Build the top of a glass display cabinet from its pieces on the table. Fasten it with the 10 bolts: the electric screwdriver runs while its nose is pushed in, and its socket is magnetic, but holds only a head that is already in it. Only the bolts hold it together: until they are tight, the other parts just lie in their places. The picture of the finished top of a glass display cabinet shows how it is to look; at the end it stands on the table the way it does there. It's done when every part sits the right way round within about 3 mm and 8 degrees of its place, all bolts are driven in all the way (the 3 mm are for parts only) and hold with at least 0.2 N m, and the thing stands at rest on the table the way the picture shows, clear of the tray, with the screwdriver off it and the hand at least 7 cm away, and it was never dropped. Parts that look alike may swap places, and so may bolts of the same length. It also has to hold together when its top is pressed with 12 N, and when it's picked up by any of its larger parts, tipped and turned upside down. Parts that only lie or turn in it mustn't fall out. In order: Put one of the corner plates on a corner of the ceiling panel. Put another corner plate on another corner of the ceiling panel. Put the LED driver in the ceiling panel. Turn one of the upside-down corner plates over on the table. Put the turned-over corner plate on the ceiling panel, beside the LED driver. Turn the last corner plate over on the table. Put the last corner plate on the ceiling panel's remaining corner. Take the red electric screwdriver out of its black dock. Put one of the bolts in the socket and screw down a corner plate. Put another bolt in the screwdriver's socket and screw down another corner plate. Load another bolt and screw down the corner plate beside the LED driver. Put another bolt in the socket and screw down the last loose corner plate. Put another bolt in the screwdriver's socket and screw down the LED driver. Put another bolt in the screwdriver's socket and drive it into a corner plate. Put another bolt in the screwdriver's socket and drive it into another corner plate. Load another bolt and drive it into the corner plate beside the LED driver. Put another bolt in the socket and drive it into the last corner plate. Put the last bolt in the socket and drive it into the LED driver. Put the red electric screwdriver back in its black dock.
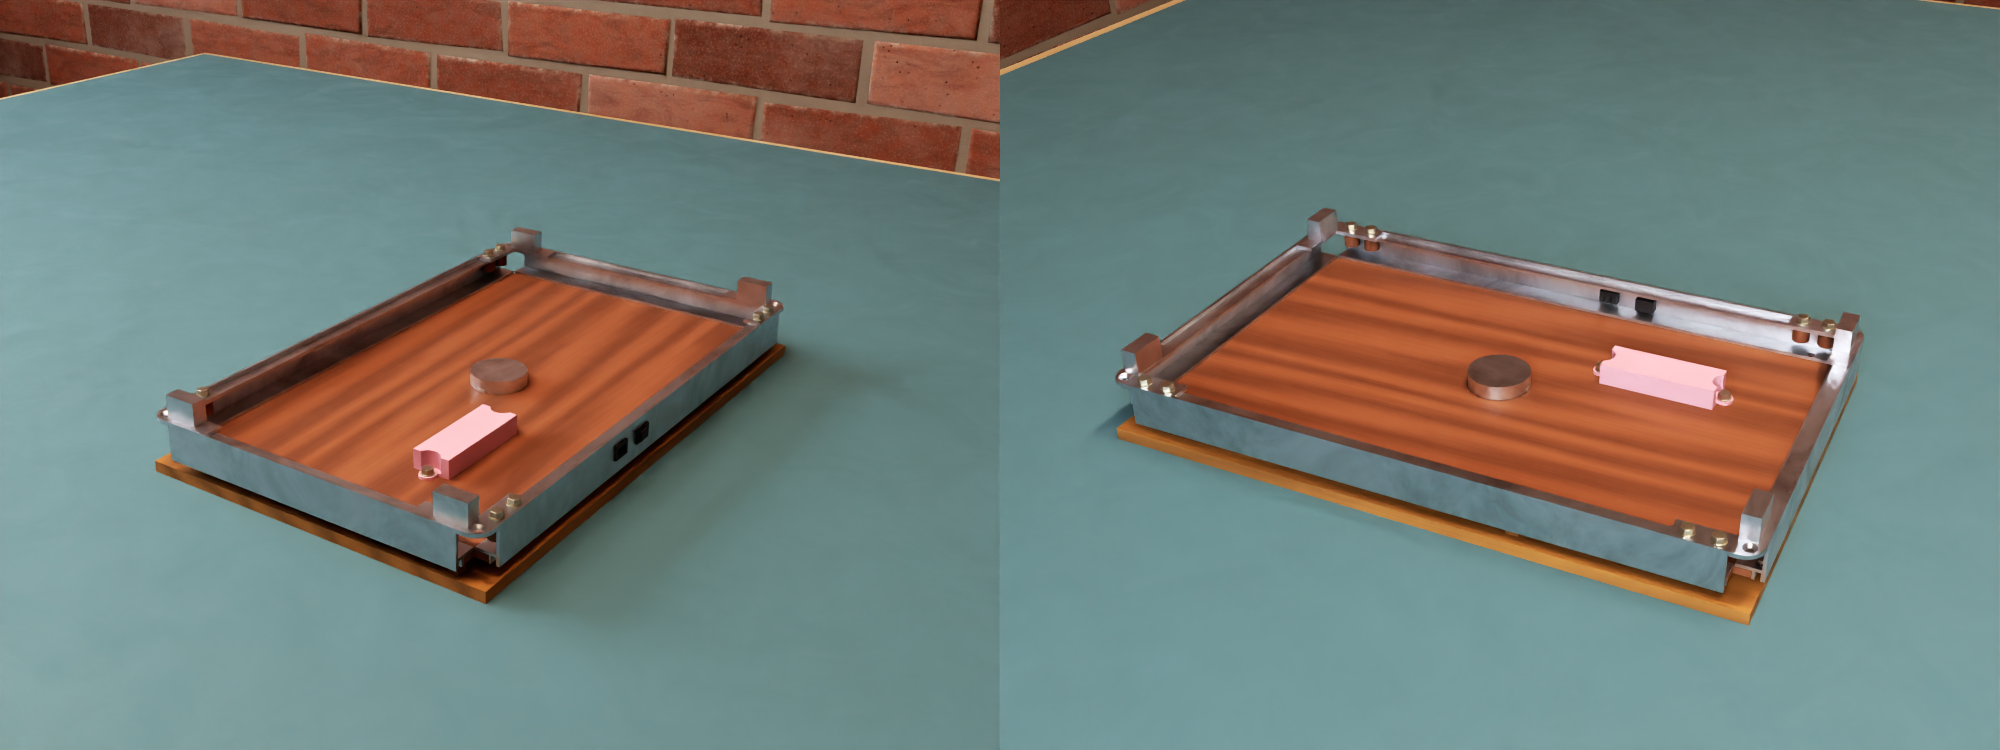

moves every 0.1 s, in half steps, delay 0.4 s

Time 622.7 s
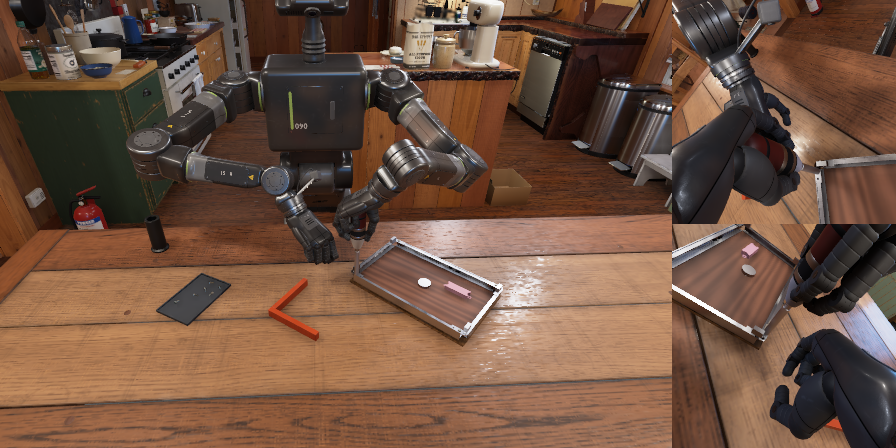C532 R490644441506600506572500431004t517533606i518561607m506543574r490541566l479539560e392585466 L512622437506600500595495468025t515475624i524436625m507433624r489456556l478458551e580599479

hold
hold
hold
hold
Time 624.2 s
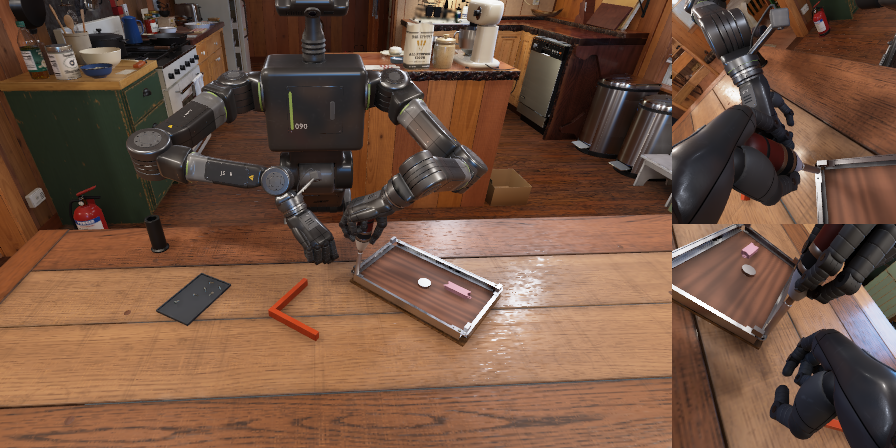C532 R490644441506600506572500431004t517533606i518561607m506543574r490541566l479539560e392585466 L515622434495599509595508468026t515475624i524436625m507433625r489456556l478458551e580600479

L515498487510500511500m499514495
L511490492507500508500
L506480496
L500470500
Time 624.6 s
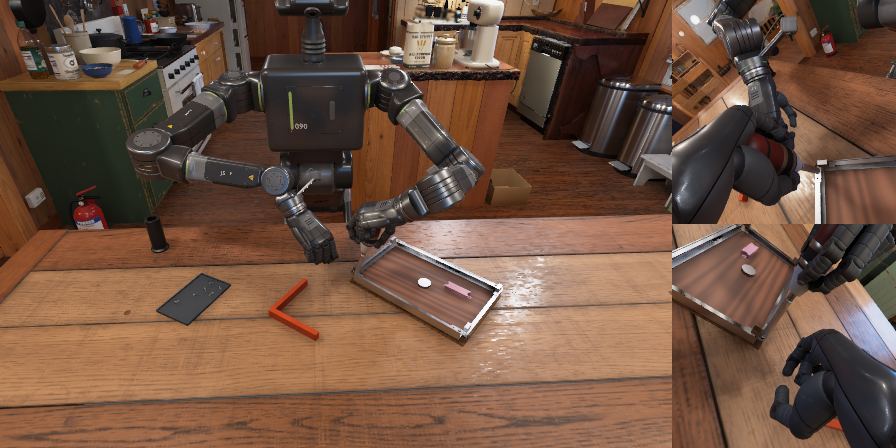C532 R490644441506600506572500431004t517533606i518561607m506543574r490541566l479539560e392585466 L518622432485597518593520470026t514475624i524436625m507433625r489456556l478458551e578601479

L498462504t499471490
L498452504
L499444502e503472488
L499452502t500471490
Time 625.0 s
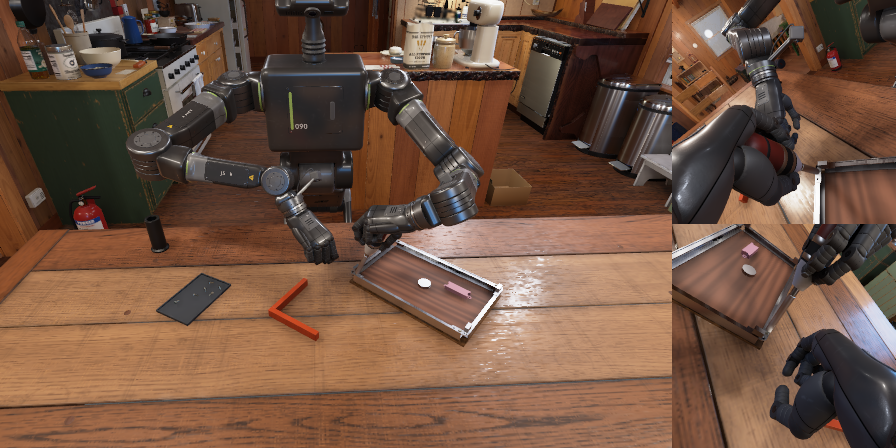C532 R490644441506600506572500431004t517533606i518561607m506543574r490541566l479539560e392585466 L521621430478595524592528471026t514475624i524436625m507433625r489456556l478458551e577600478

hold
hold
L499496502
hold
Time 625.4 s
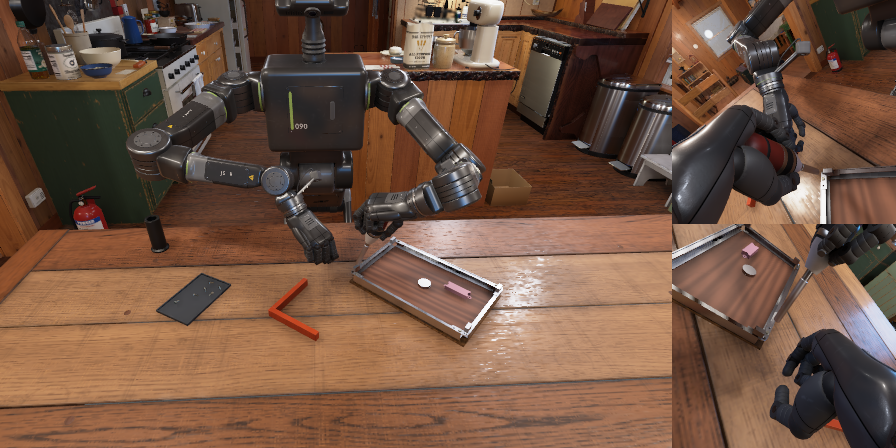C532 R490644441506600506572500431004t517533606i518561607m506543574r490541566l479539560e392585466 L520613430479595523592528471026t514475624i524436625m507433625r489456556l478458551e577597476

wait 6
Lt501471490m499514495
hold
hold
Lt501471489
hold
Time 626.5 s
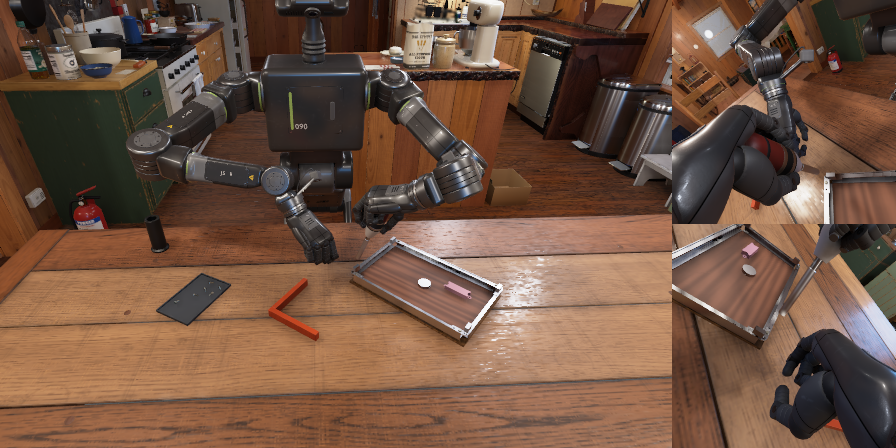C532 R490644441506600506572500431004t517533606i518561607m506543574r490541566l479539560e392585466 L520610430479595523592528471026t514475624i524436625m507433625r489456556l478458551e578595476

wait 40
Lt502471490
hold
hold
Lt501471489
hold
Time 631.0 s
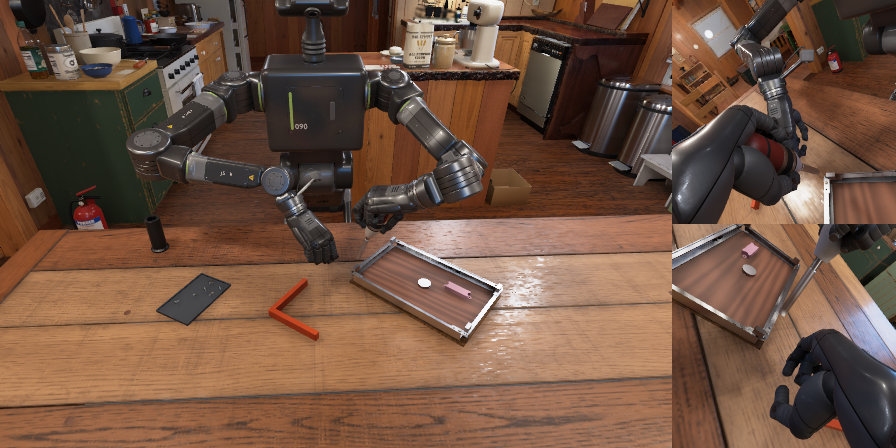C532 R490644441506600506572500431004t517533606i518561607m506543574r490541566l479539560e392585466 L520610430479595523592528471025t515475624i524436625m506433625r489456556l478458551e578595476

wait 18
Lt500471490
hold
hold
Lt500471489
hold
hold
hold
hold
hold
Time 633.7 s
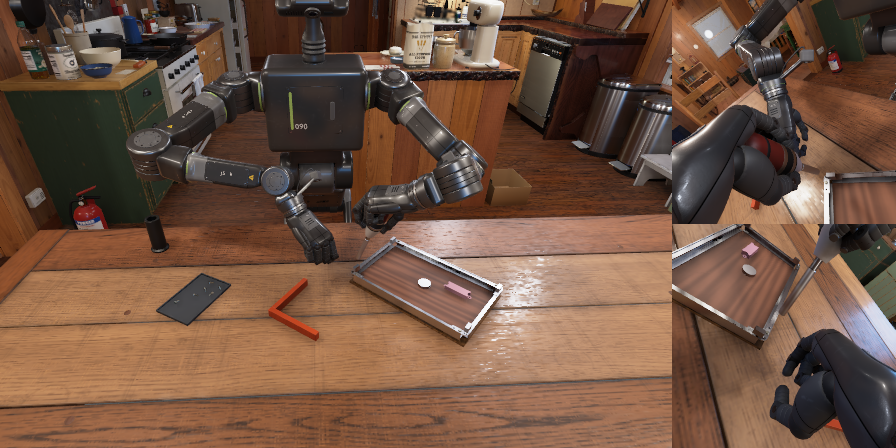C532 R490644441506600506572500431004t517533606i518561607m506543574r490541566l479539560e392585466 L520610430479595523592528471025t515475624i524436625m506433625r489456556l478458551e578595476

R499492502500498500500
R495476502500494500500
R487466500500486500500
R469476494503474499500
R456494490503464499500
R446504487504460497500
R445504489504460497500
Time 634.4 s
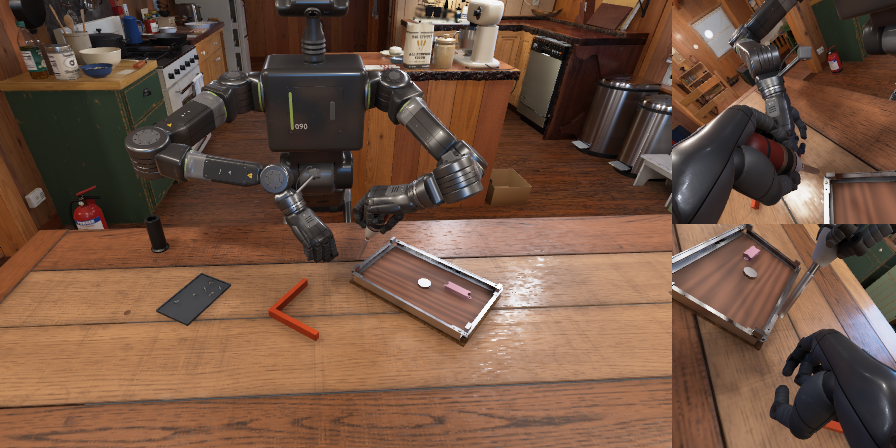C532 R490642441506600507574500433004t517533606i518561607m506543574r490541566l479539560e391584466 L520610430479595523592528471025t515475624i524436625m506433625r489456556l478458551e578595476

R445502489504460497500
R447502490503458499500
R447502490503458499500
R446504492503458499500
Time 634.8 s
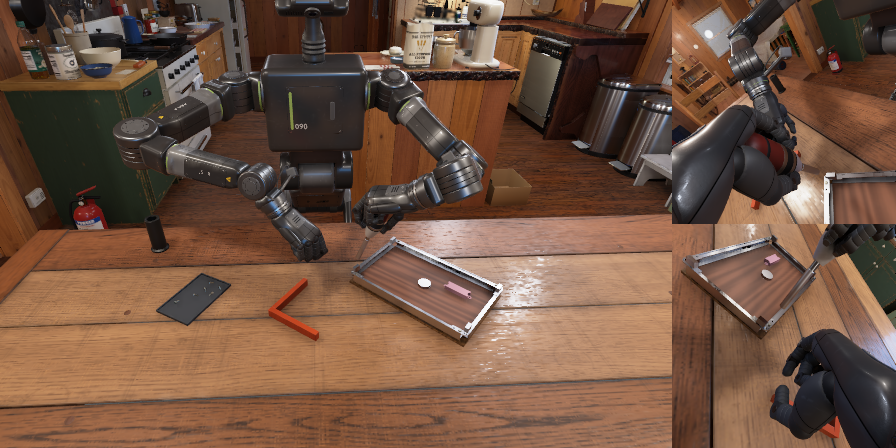C532 R481641439504599510588501452004t517533606i518561607m506543574r490541566l479539560e385579469 L520610430479595523592528471025t515475624i524436625m506433625r489456556l478458551e578595476

R446504492503458499500
R446504492503458499500
R450502494503460499500
R450502494502458501500e510502494
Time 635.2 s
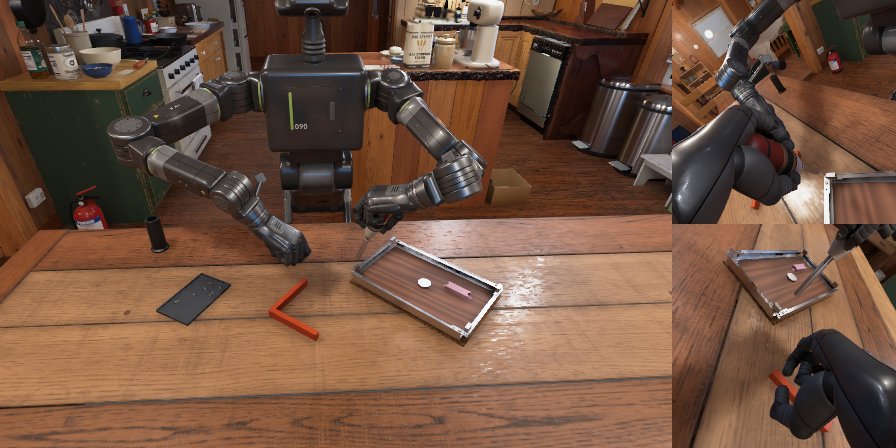C532 R470641437502599513598501478004t517533606i518561607m506543574r490541566l479539560e380579472 L520610430479595523592528471025t515475624i524436625m506433625r489456556l478458551e578595476

R448502493504458502500
R446502492504458502500
R446504492504460502500
R449502491502460501500
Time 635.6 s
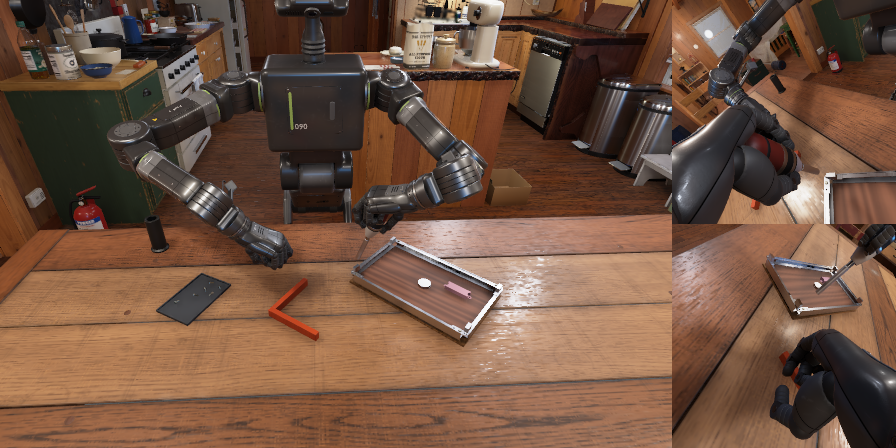C532 R460643435499599515600500506004t517533606i518561607m506543574r490541566l479539560e379582474 L520610430479595523592528471025t515475624i524436625m506433625r489456556l478458551e578595476

R452502490502460501500
R452504490503460504500
R449506491503460504500
R449504491503458504500e527492482
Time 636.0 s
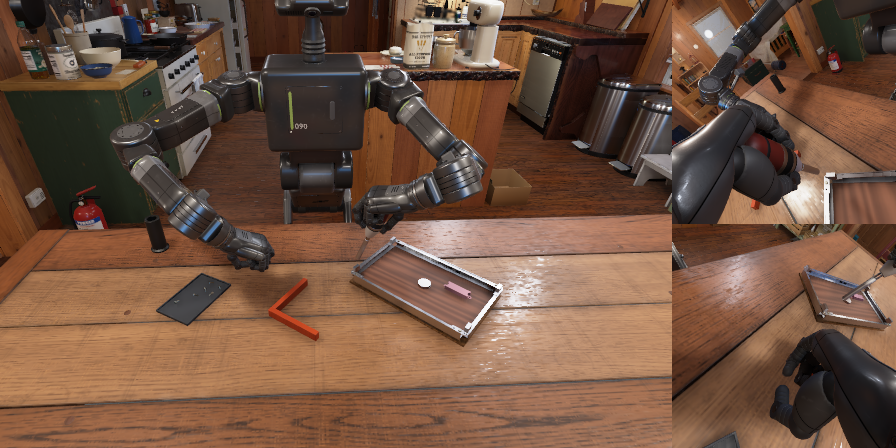C532 R448644432493599516593500537004t517533606i518561607m506543574r490541566l479539560e382583471 L520610430479595523592528471025t515475624i524436625m506433625r489456556l478458551e578595476

R446504492503458504500
R448502493503460504500
R450502494501462503500
R454502494501464503500
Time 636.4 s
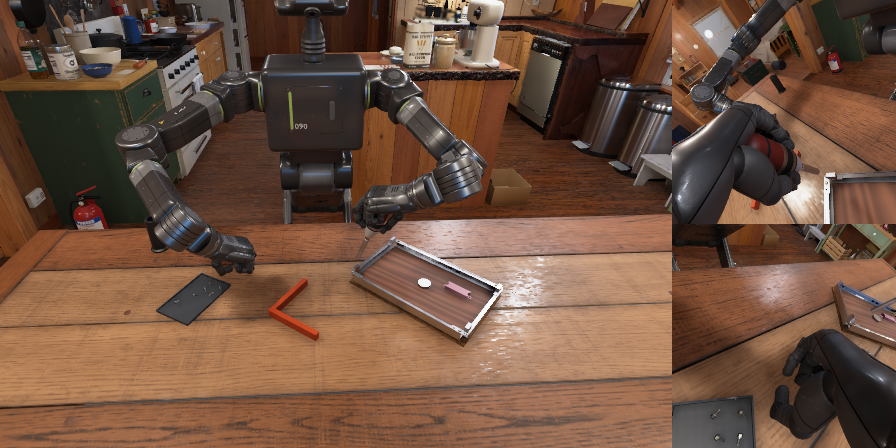C532 R437645430488598515579500561004t517533606i518561607m506543574r490541566l479539560e386583469 L520610430479595523592528471025t515475624i524436625m506433625r489456556l478458551e578595476

R459504494501468503500
R469510494501474503500
R483522498
R494526504501494503500
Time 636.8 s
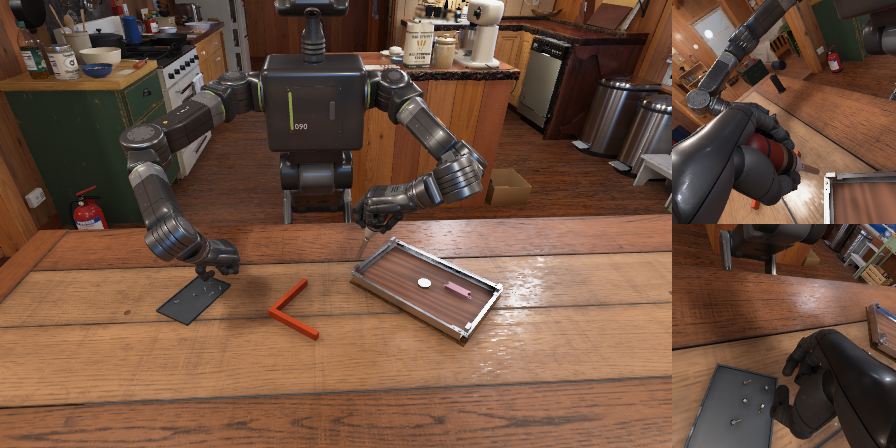C532 R427646428483598512560500580004t517533606i518561607m506543574r490541566l479539560e390582466 L520610430479595523592528471025t515475624i524436625m506433625r489456556l478458551e578595476

R498516504
hold
R501498503
hold
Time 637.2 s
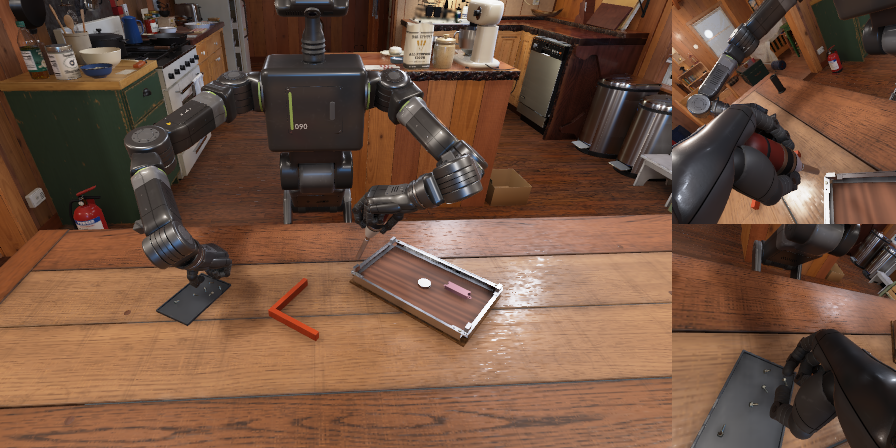C532 R423649427481597511551500586004t517533606i518561607m506543574r490541566l479539560e392583465 L520610430479595523592528471025t515475624i524436625m506433625r489456556l478458551e578595476

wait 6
Lm499514494
hold
hold
Li499508498
hold
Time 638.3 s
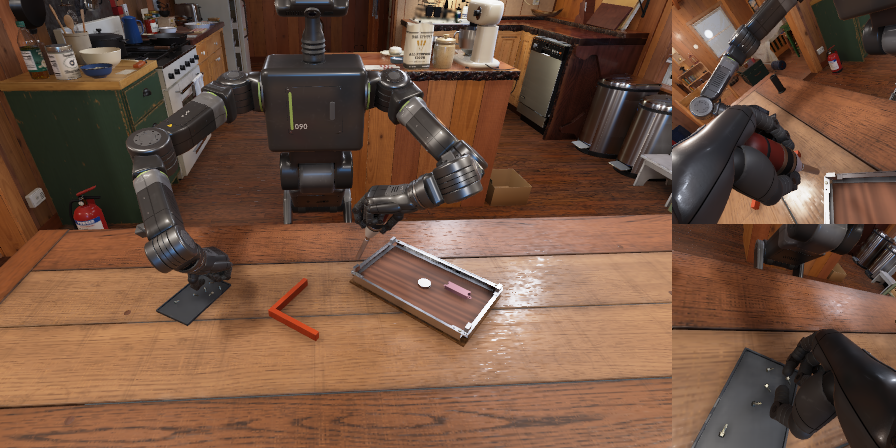C532 R423651427480597511550501586004t517533606i518561607m506543574r490541566l479539560e393584465 L520610430479595523592528471025t515475624i524436625m506433625r489456556l478458551e578595476

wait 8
Li498509497
hold
hold
hold
hold
R496506503498506499500
R489518504498520499500 Lm501514495
R487530505500524500500e492512507
R492534503500518500500 Lt499471490
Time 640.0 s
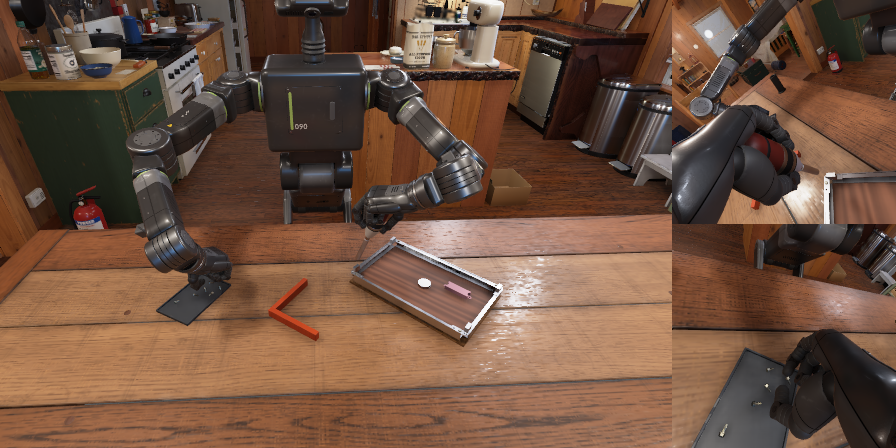C532 R423650427480597511550501586004t517533606i518561607m506543574r490541566l479539560e393584465 L520610430479595523592528471025t515475624i524436625m505433624r489456556l478458551e578595476

R497528501500510500500
hold
hold
R501496503 Lt500471489
